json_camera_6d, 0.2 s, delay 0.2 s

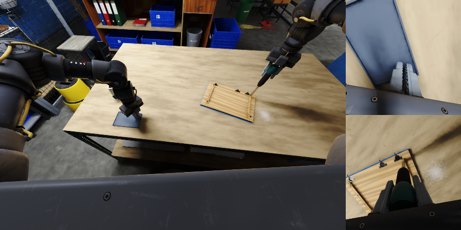R 504 -214 609, 0 54 84, 81 49 -32, 36. L -211 5 673, 0 54 84, 62 -66 43, 6. Base. Camera 582, 0 -54 -84
{"right": {"position": [0.504, -0.214, 0.609], "rotation": [0.585, -0.684, 0.436, 0.811, 0.492, -0.316], "gripper": 0.036}, "left": {"position": [-0.211, 0.005, 0.673], "rotation": [-0.783, -0.522, 0.339, 0.622, -0.657, 0.426], "gripper": 0.006}, "base": [0.000, 0.000, 0.000]}

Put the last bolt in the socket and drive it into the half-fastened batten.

{"right": {"position": [0.504, -0.211, 0.615], "rotation": [0.585, -0.684, 0.436, 0.811, 0.492, -0.316], "gripper": 0.001}, "left": {"position": [-0.212, 0.007, 0.674], "rotation": [-0.783, -0.520, 0.341, 0.622, -0.657, 0.426], "gripper": 0.000}, "base": [0.000, 0.000, 0.000]}
